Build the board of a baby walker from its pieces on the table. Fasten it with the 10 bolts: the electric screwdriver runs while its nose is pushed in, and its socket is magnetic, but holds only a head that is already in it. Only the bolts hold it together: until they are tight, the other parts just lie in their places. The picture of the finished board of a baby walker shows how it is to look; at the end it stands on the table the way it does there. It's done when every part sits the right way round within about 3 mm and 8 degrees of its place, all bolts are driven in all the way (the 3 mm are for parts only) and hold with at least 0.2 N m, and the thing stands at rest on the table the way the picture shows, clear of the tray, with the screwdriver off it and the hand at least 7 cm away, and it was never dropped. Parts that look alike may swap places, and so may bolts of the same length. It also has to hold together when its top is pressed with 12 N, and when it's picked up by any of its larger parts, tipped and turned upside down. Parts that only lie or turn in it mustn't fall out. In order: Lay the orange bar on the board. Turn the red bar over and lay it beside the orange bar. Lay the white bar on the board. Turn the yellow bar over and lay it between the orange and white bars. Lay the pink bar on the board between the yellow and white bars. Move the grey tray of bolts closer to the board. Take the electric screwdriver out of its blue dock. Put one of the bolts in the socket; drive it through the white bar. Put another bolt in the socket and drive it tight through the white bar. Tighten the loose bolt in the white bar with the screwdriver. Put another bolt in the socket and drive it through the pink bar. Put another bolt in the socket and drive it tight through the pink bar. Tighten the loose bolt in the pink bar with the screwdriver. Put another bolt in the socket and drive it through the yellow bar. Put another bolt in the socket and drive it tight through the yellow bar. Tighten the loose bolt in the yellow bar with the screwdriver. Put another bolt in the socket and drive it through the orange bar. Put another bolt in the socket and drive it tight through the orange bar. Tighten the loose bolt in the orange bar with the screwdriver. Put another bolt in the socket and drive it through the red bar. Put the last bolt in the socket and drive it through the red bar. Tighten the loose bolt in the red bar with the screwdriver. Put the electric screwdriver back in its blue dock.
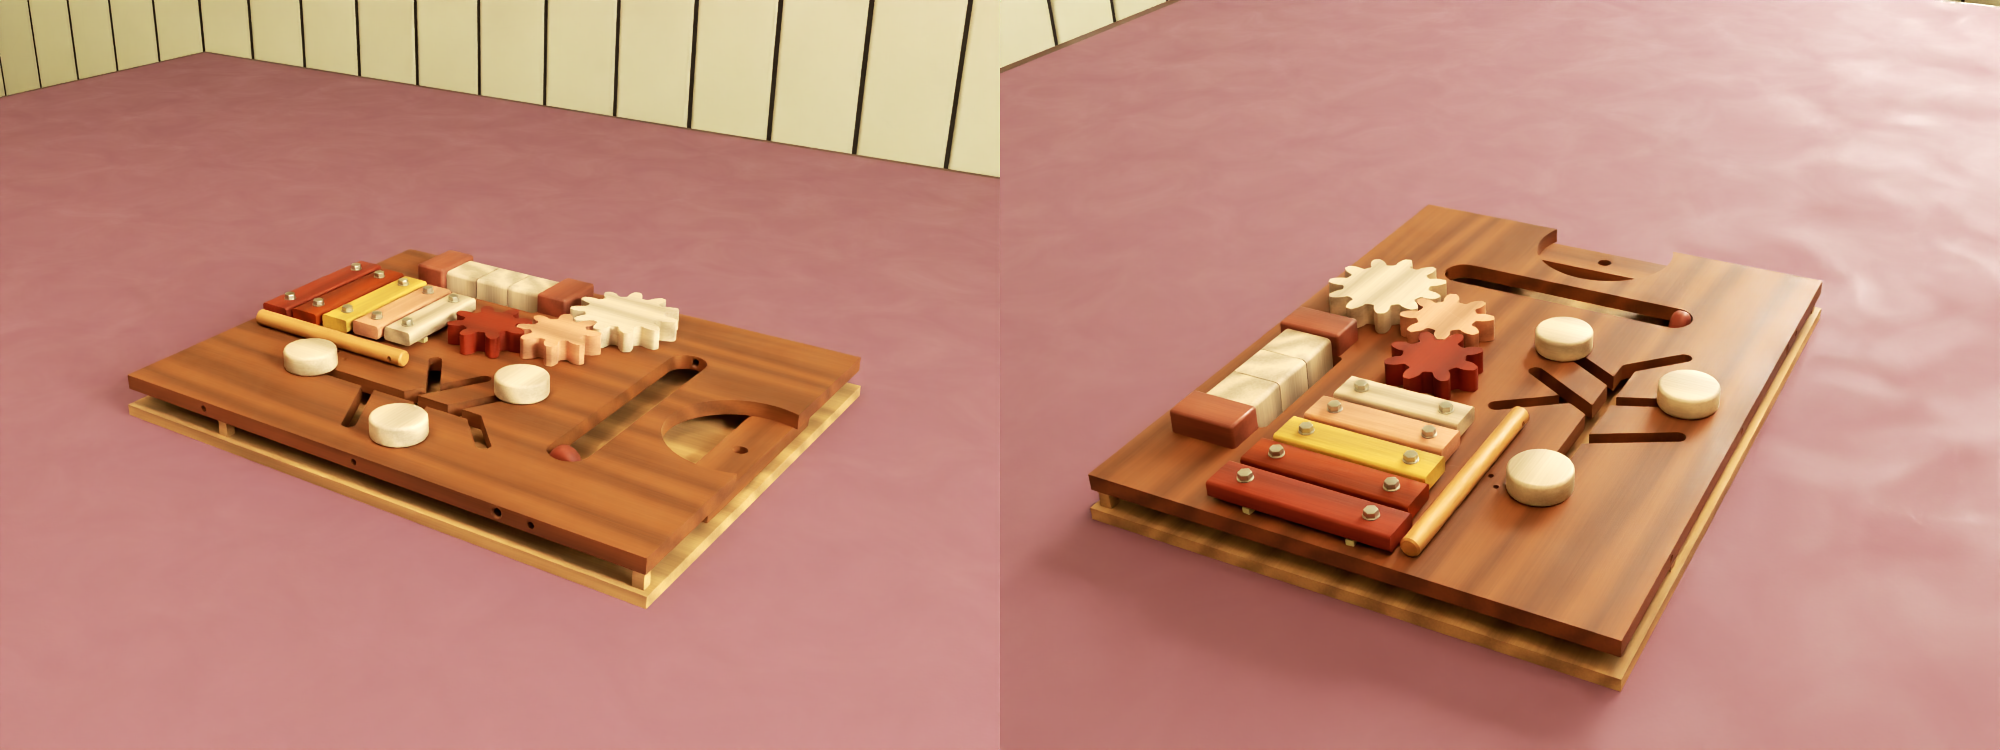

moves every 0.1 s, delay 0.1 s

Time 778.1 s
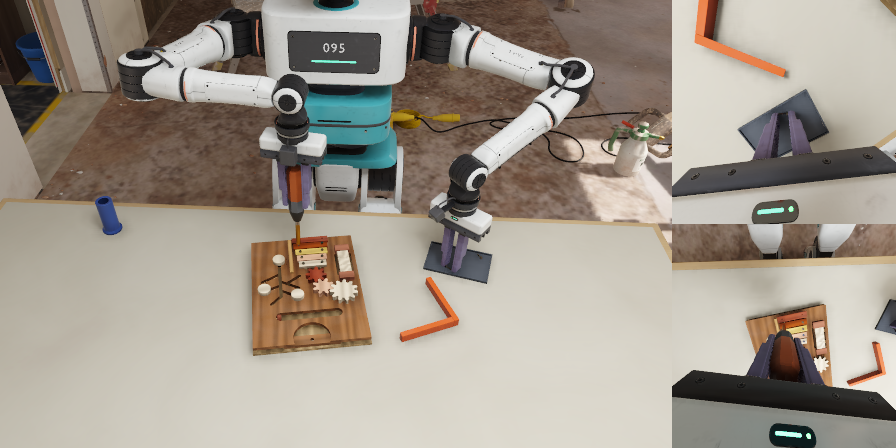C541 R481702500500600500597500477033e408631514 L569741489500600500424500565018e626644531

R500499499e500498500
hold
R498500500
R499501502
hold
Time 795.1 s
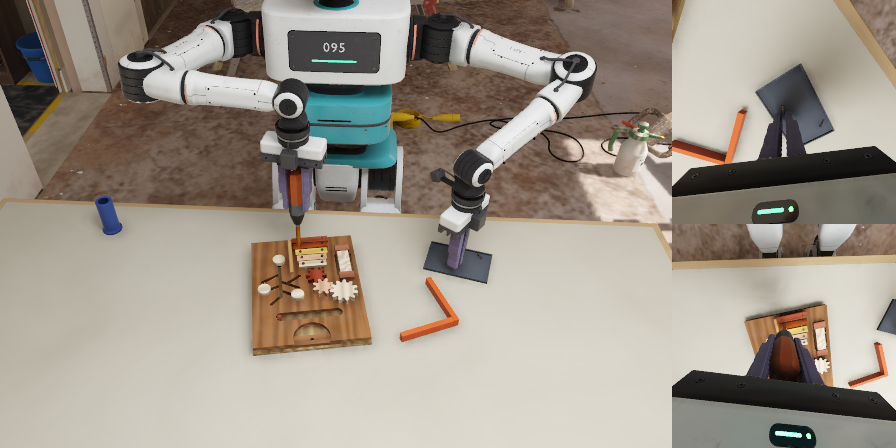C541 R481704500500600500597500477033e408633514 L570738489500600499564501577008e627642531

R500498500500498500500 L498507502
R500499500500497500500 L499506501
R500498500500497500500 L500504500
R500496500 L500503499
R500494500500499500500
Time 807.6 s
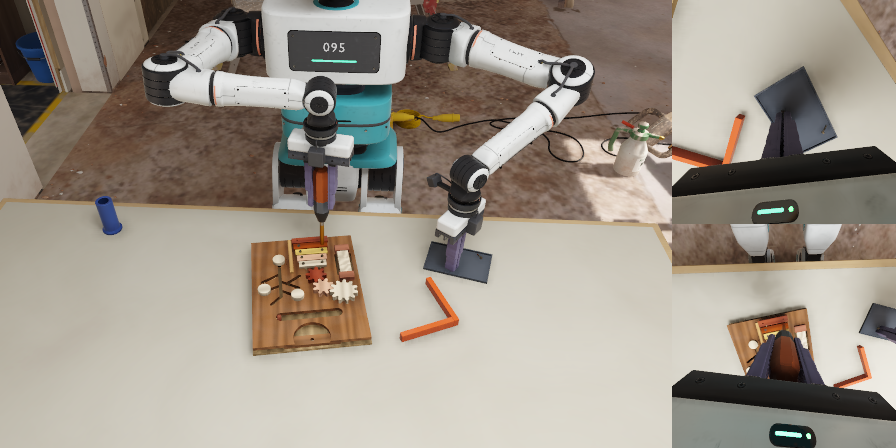C541 R495704502500600500598500478033e420632509 L569741490500600500563500577003e626643530

R500498500500498500500
R500496500500498500500
R500494500500498501500
R500494500
R501496500
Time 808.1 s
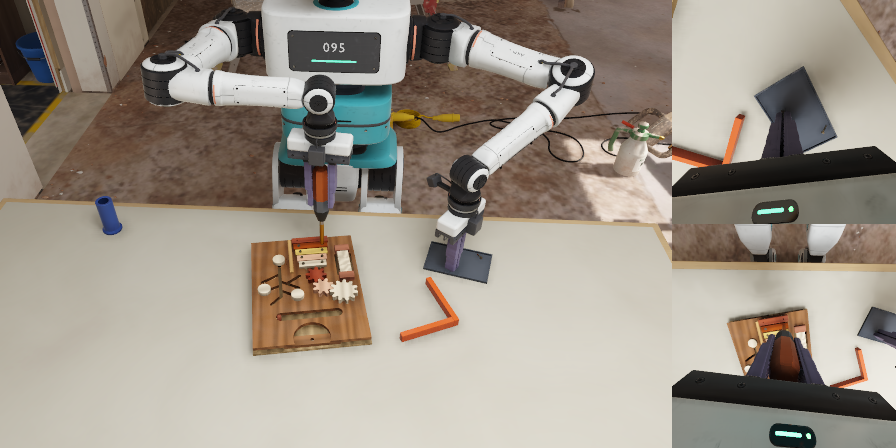C541 R495702502500600500598500482033e421631509 L569741490500600500563500577003e626643530

hold
hold
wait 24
R500497501 L500500500
R500496501 L500498500
R501492499 L498493501501499502500
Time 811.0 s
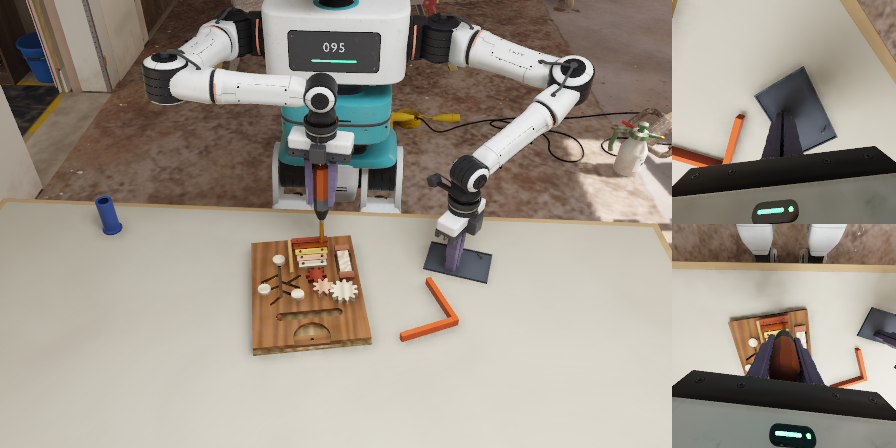C541 R495701502500600500598500482033e421631509 L570741490500600500563500577003e626643530

R503487498 L494488501503499505500
R509481497 L489486502507498509500
R518477496500501499500 L484485503511496514500
R527476493 L479485505514496518500
R535477490500501500500 L475485506515496521500
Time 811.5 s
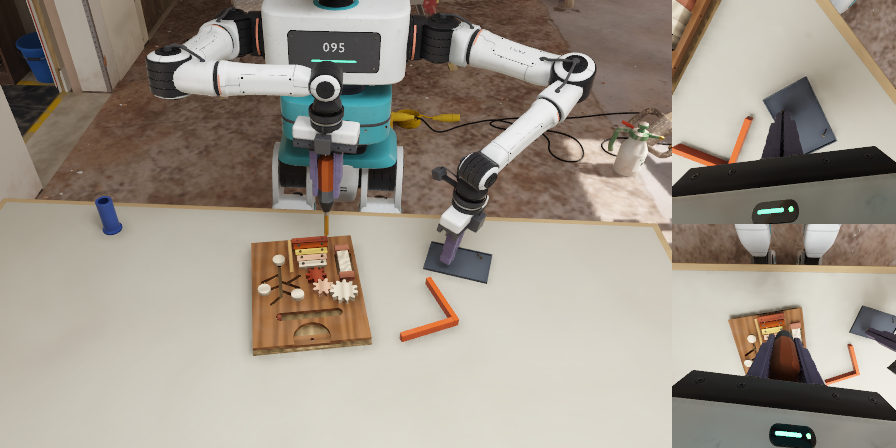C541 R500693500500600500598500481033e428626508 L564734491483598512560500580003e627642531

R541479489499502500500 L473486505515495522500e497506497
R543481489499502500500 L472488504515494523500
R540485490 L471490504515494524500
R533490491499501499500 L471493504514495524500
R524494493499501499500 L471493503514495524500
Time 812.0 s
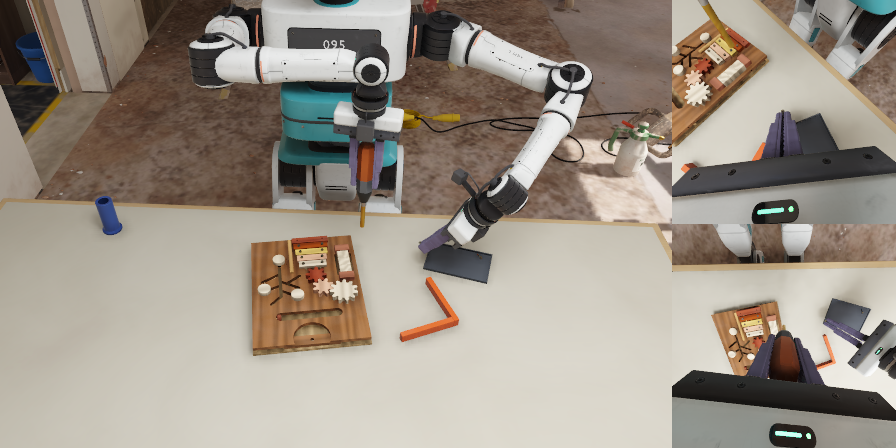C541 R522683495499600500598501478033e450621507 L549727494443575534552500585003e624649529

R514497497 L471493503514495524500
R507499499 L471492502513495524500
L472492501512494524500
L474492500511494523500
R500499500 L478492500510495521500e485526496
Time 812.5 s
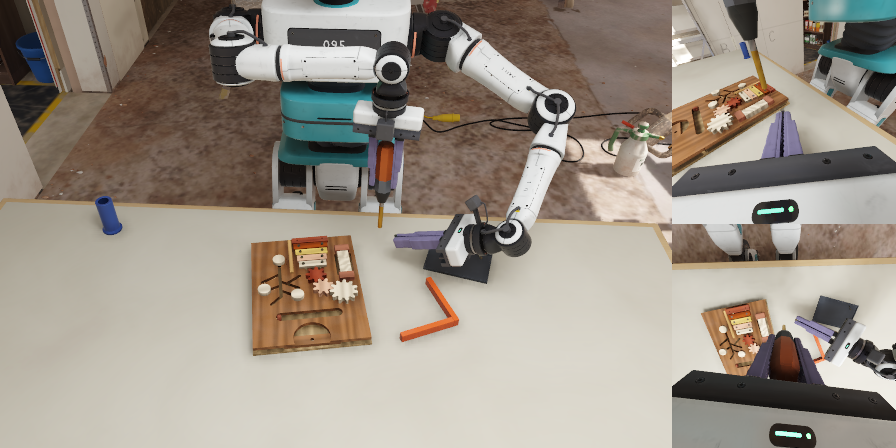C541 R527683493500600500597500478033e454621508 L534723495415533541544500590003e616665526

L483493501508497517500
L488496501505498511500
L493498501503498506500
L498500500
hold
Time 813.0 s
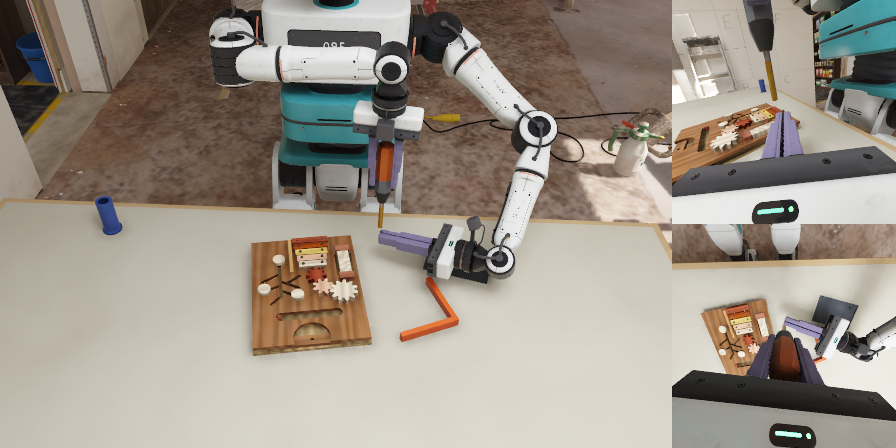C541 R527682493500600500597500478033e454621508 L527720495408507539539499592003e612672525

hold
hold
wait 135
R500499501
R501501502
R502504504
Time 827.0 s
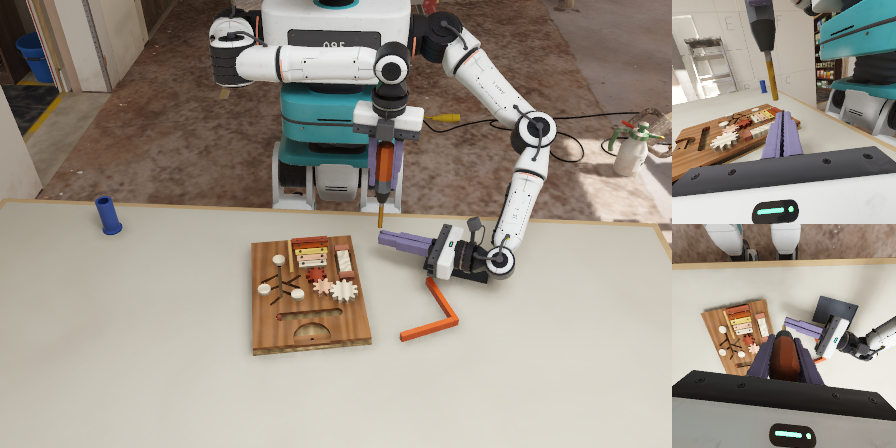C541 R528683494500600500597500478033e455621508 L527721495408508539539499592003e612672525

R503507505
R502508505
R501507503
R501505501 L500499500
R500504500
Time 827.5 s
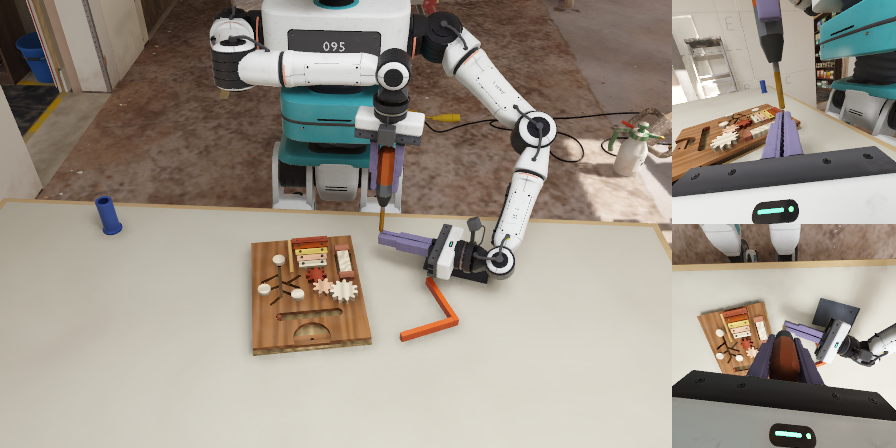C541 R529687495500600500597500478033e455624507 L527721495408507539539499592003e612672525

R500504500
R500504501
R500504501
R500505501
R500505500
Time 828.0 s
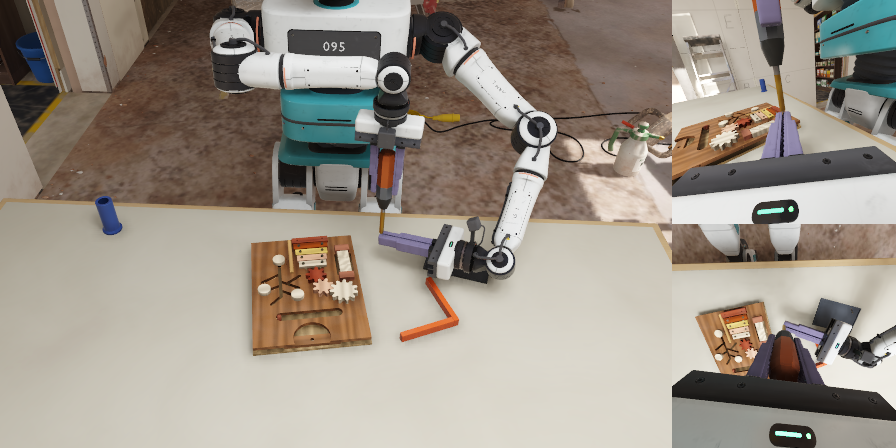C541 R529689496500600500597500478033e455624507 L527721495408509539539499592003e612672525

L499497500500500502508
R500503500
hold
R500502500500501500500
hold
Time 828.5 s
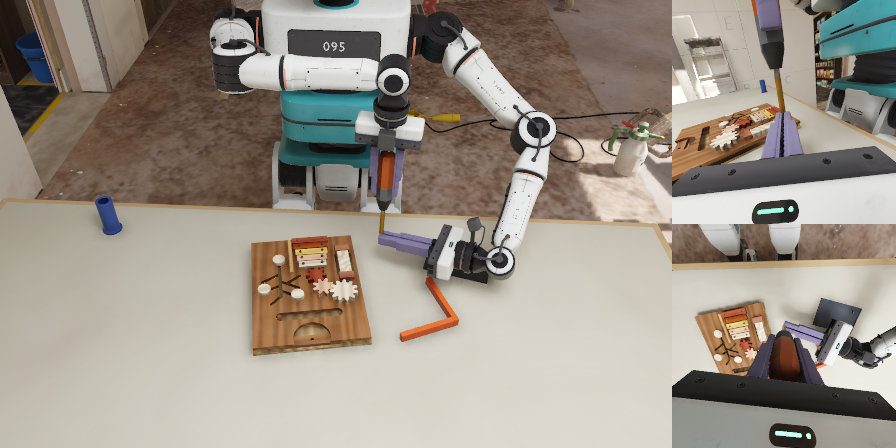C541 R529689495500600500597500477033e455625507 L527721495408508539539499592003e612673525

R500501500
R500500500
R500499500 L500498500
hold
R500500501
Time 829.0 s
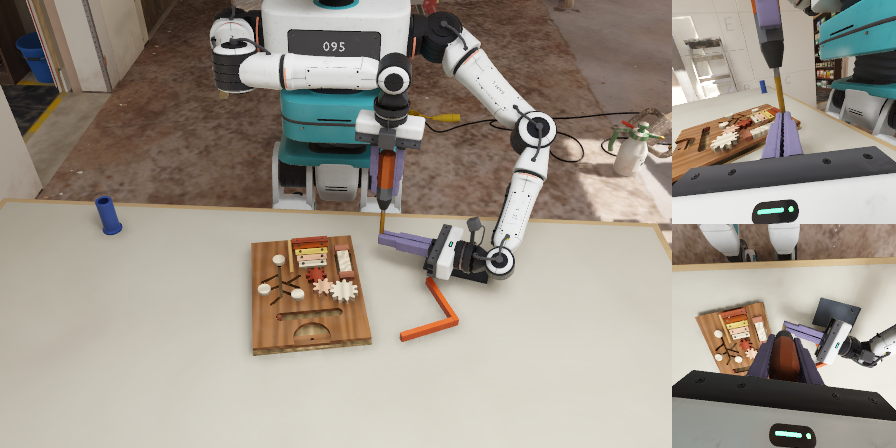C541 R529689495500600500597500477033e455624507 L527721495408507539539499592003e612672525

hold
hold
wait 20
L500499500500500500514
L500499500500500500508
hold
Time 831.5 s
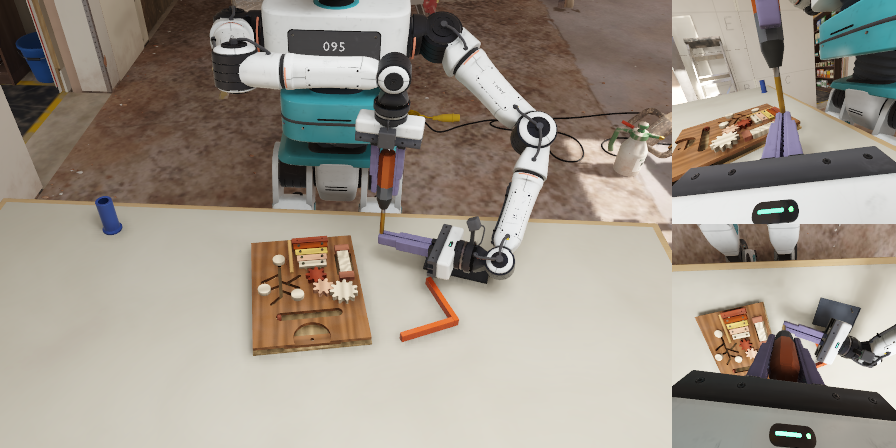C541 R529689495500600499597500477033e455624507 L527721495408508539539500592002e612672525

L500499500
hold
hold
L501500500
L503500499
R498499501 L507500497500500499500
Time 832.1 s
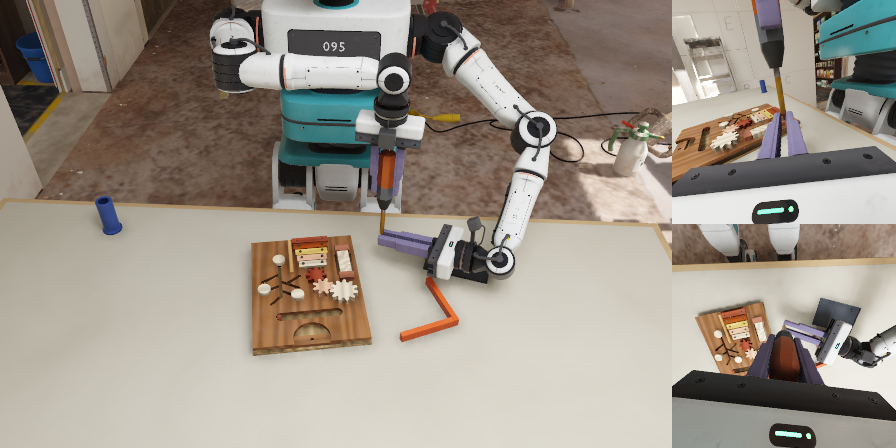C541 R529689496500600500597500477033e455624507 L528721494408508539539500592010e612672525

R495498502 L511500497499500497500
R488498504 L516502497497499493497
R480498507 L518505498495497487500
R471500509 L519507499494495481500
R464503511 L519507499492493477500
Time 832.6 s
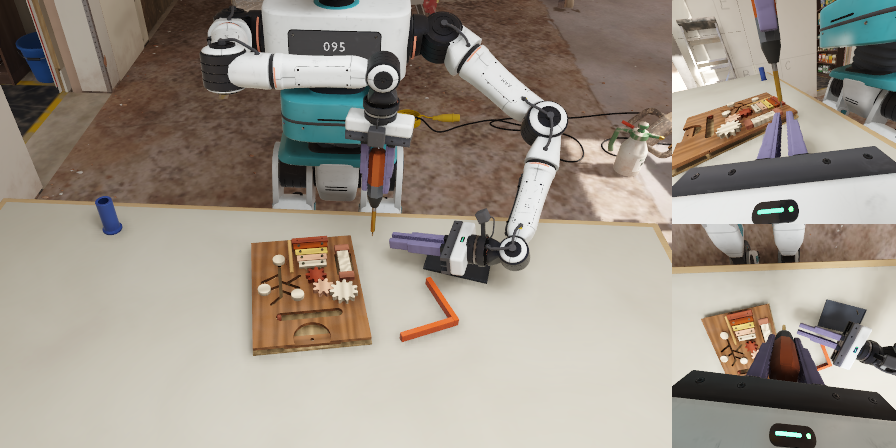C541 R520689498500600499597500477033e446624506 L536723493410528534535499594004e620664529

R459506512e459500501 L519509499492492474504
R457508513 L521509500493490473500e524464523
R459508512 L523508500494487472500
R466509510 L523506499495485472500
R476509507 L523506500497483473500
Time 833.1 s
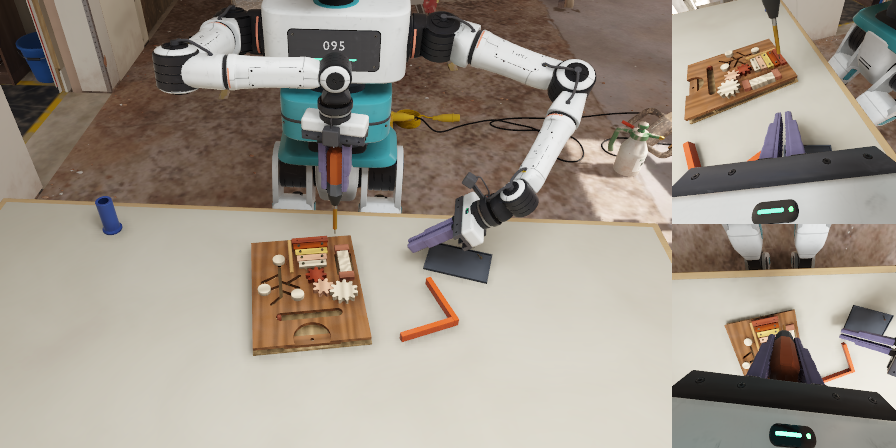C541 R499694505500600499597499477033e424626508 L547727492432572510513499599006e633646542

R487507504 L526505501499480473500
R494505502 L528505501502477472500
R498502501 L528505502505475472500
L529505502507472472500
L530504503509469474500
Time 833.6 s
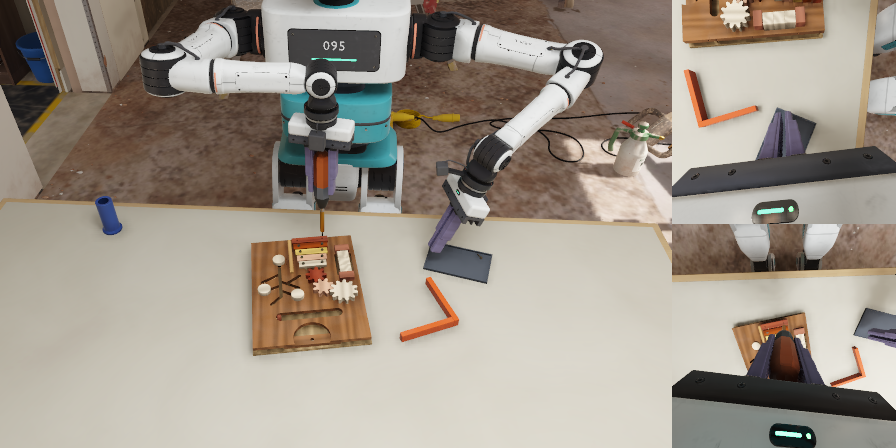C541 R495697506500600500597500477033e420627509 L562730493476597494468498595006e633640543

R500498500 L530502505512468476500
L529500507515466478500e482493468
L526499508516465481500
L523500510517464485500
L521501512518463488500
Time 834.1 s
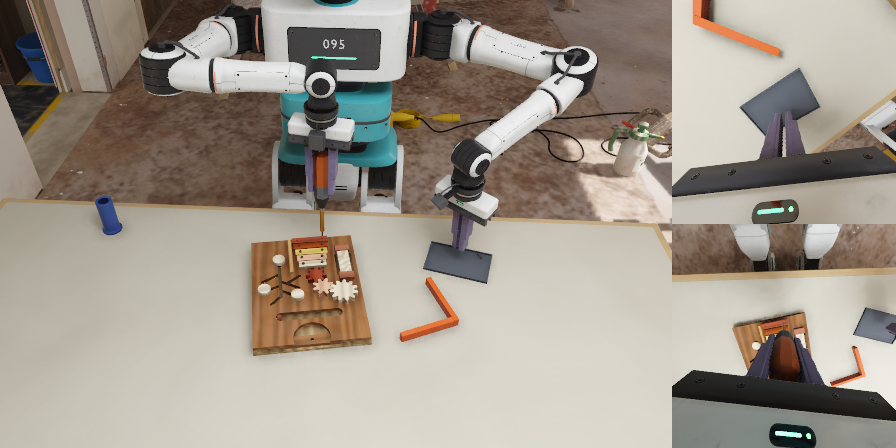C541 R495697506500600500597500477033e420627509 L577731497511598519417498556006e625638529

L518501511517462491500
L514502510516461495500
L512504508514462498500e501505501
L511507505511465499500
L508509503508471500500
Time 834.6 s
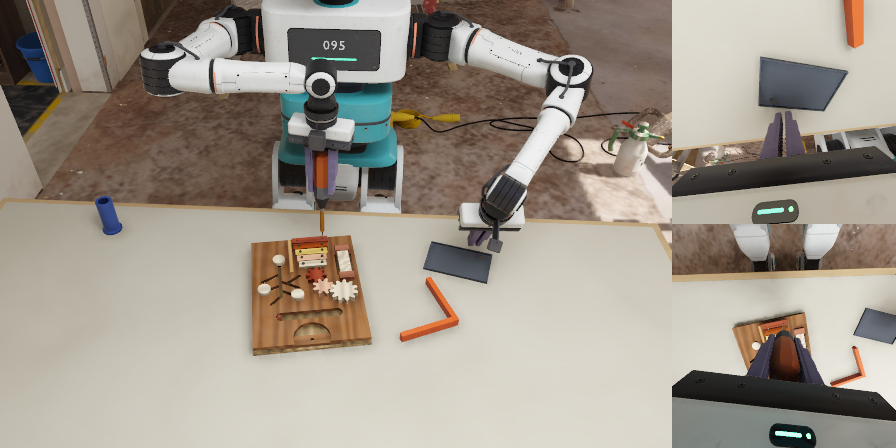C541 R495697506500600500597500477033e420627509 L585733501493587549401500487006e624642528

L505510502506479500500
L503508500503489500500
L501505500500496500500
hold
L500501501500500500500
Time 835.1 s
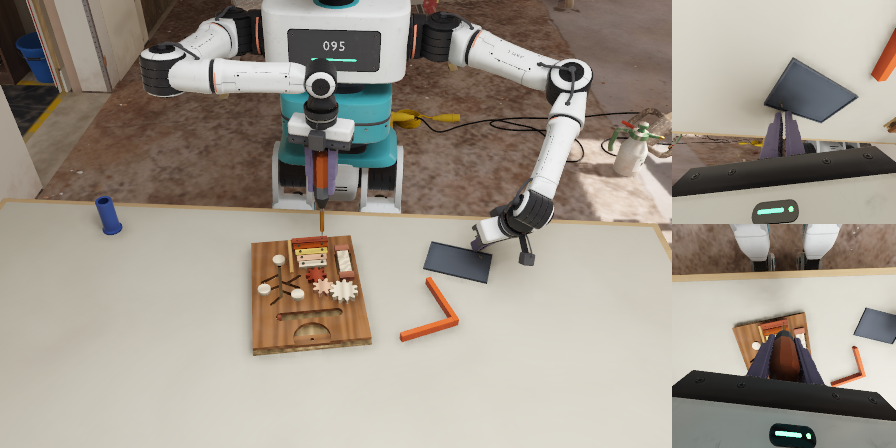C541 R495697506500600500597500477033e420627509 L587736502482584551406501466006e625644529

hold
L500500500
hold
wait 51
R500500501 L501501499
R500502502 L501503498
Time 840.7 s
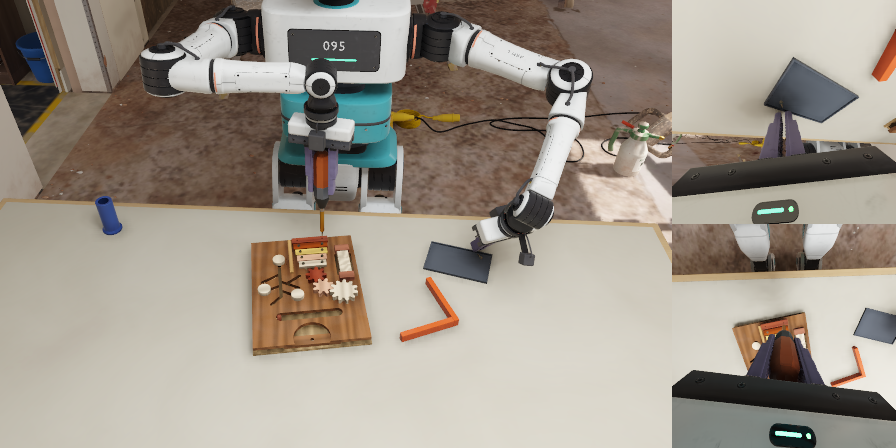C541 R495697506500600500597500477033e420627509 L587737502482584551406501466006e625644529

R499504502 L500505498500499500500
R499504502 L500506498
R499504501 L500506499
R500503501 L500505499
R500501502 L500503500
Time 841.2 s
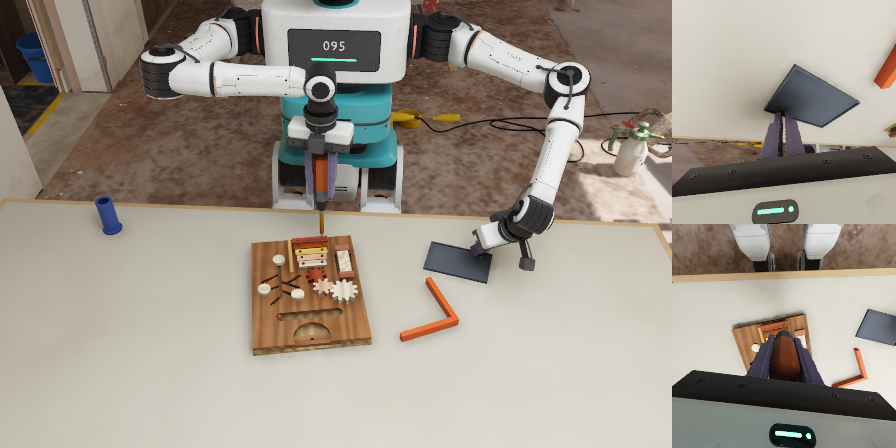C541 R495700507500600500597500477033e420629509 L587739501482584551406501465006e624646528

R500500502 L501503500
hold
R499499499
R501499499
hold
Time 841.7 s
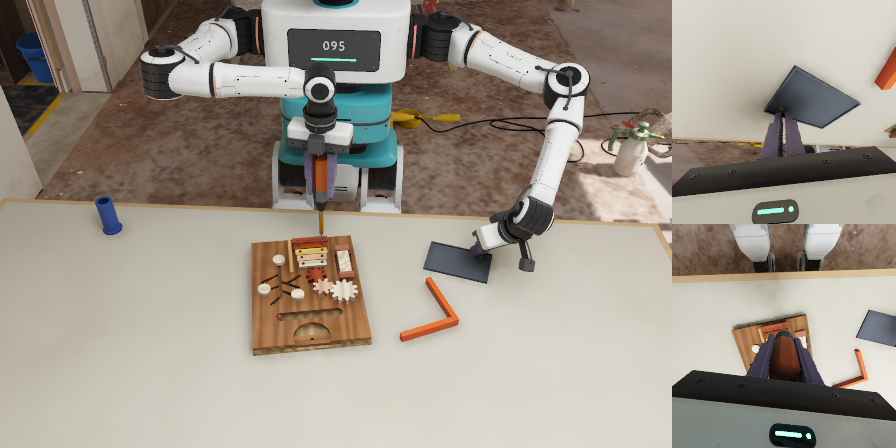C541 R495700507500600500597500477033e420629509 L587739501482584551406501465006e624646528

R501499501
R499499501
hold
R499500500
R500500499
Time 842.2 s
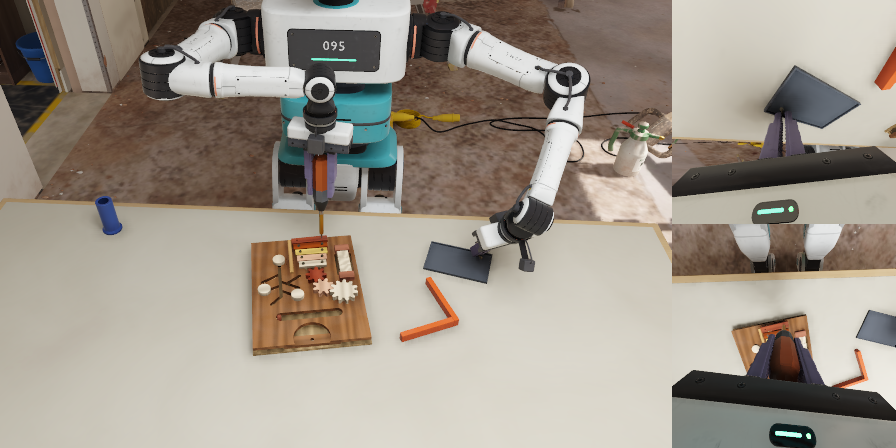C541 R494700508500600500597500477033e420629509 L587739501482584552406501465006e624646528

hold
hold
hold
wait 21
R500500500 L501501500
R501501500 L501499500
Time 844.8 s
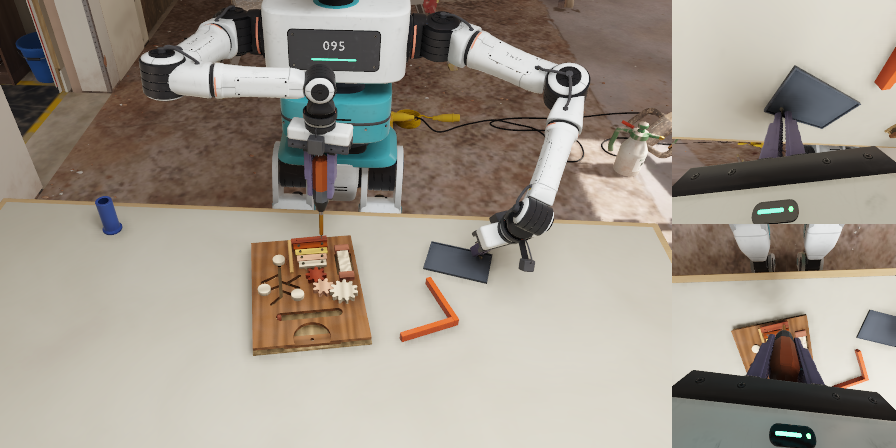C541 R494700507500600500597500477033e420629509 L587739501482584551406501465006e624646528

R501501500 L501496501
R501501499 L501493501
R501502499 L500493500
R501502498 L499494499
R501501499 L499496499
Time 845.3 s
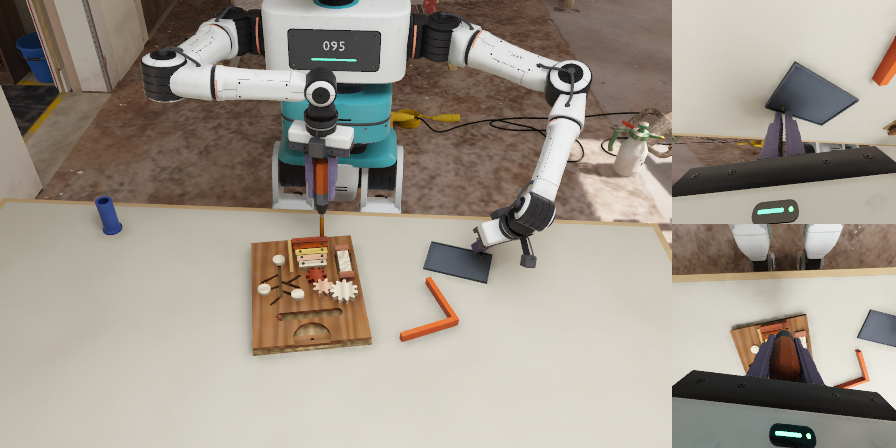C541 R495702507500600500597500477033e420630509 L587737501482584551406501465006e625645529

R502500501 L499498500
R501500502
R499500502
R497500501
R497500500
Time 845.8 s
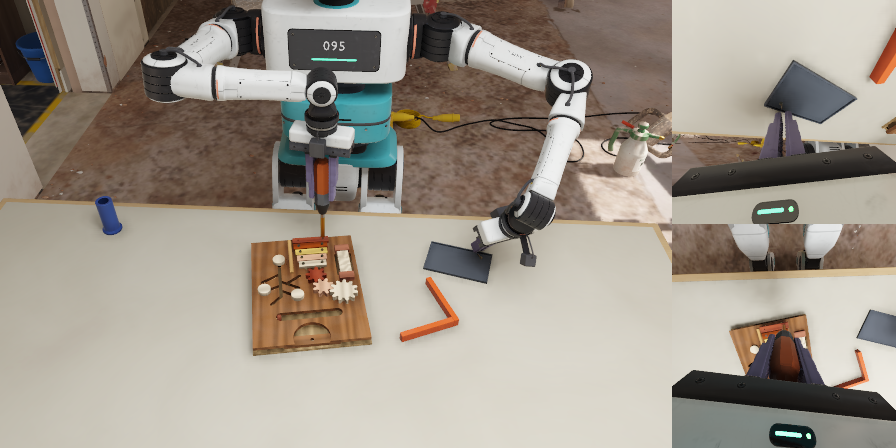C541 R495702507500600499597500477033e420630509 L587736501482584551406501465006e625644529

R498500498
R500500498
R501500499
R501500501
R500500502
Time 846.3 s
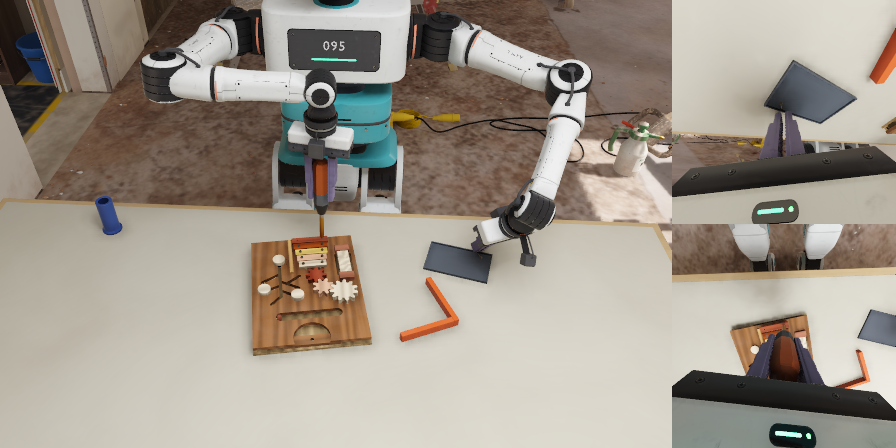C541 R495702507500600500597500477033e420630509 L587736501482584551406501465006e625644529

R499500502
hold
R499499500
R500499499
R501499499
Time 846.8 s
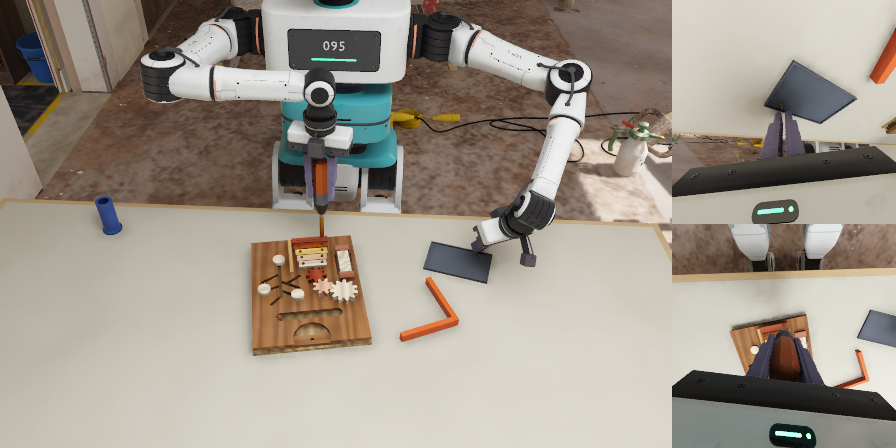C541 R495702507500600500597500477033e420630509 L587736501482584551406501465006e625644529

hold
R501499500
hold
R500500500
R499500501
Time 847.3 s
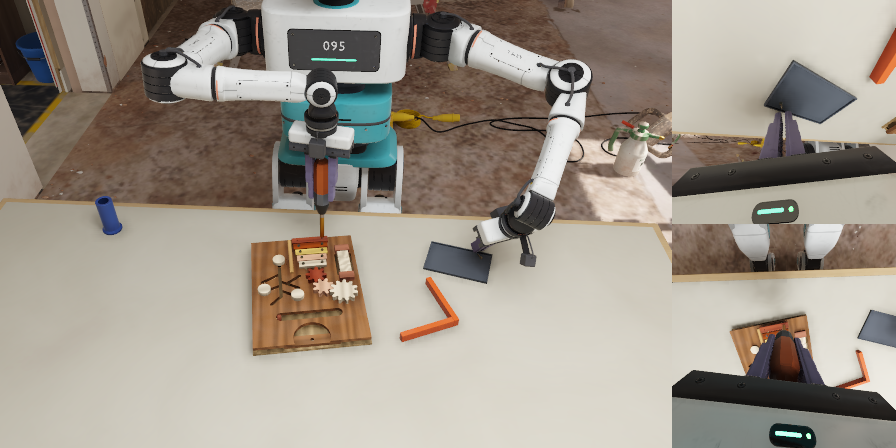C541 R495702507500600500597500477033e420630509 L587736501482584551406501465006e625644529

hold
hold
R500500500
hold
hold
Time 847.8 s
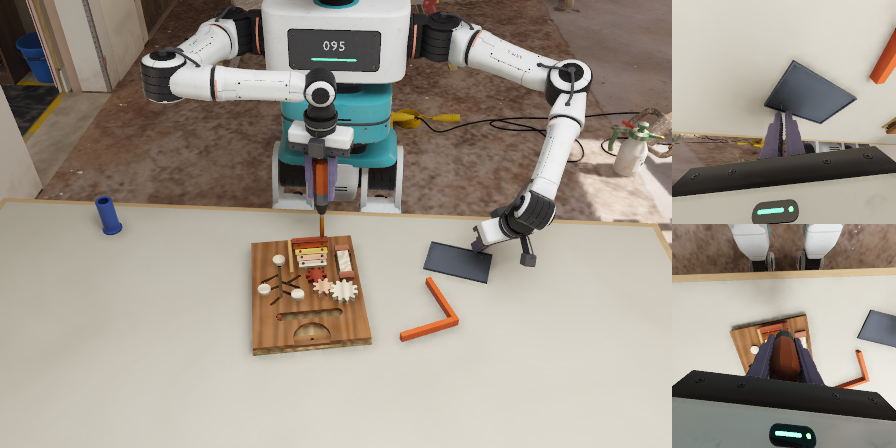C541 R495702507500600500597500477033e420630509 L587736501482584551406501465006e625644529

hold
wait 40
L500499500
R500501500 L500497501498500500500
R500502500 L500496502497500499500
R499503500 L499497502495500498500
